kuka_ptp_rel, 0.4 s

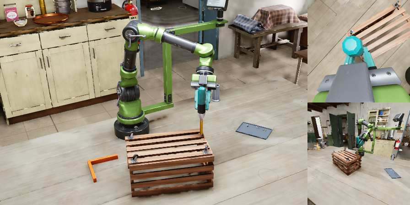R joints 7 11 53 102 -74 87 73, 386 153 274, 48 -38 -79, -62 -78 0, 29. Camera 1514 -548 981, -81 36 -46, 42 90 -4

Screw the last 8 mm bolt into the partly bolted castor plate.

PTP_REL {A1 -0.14, A2 -0.48, A3 -0.24, A4 -1.73, A5 0.21, A6 1.55, A7 -2.27}
GRIP(0.0)
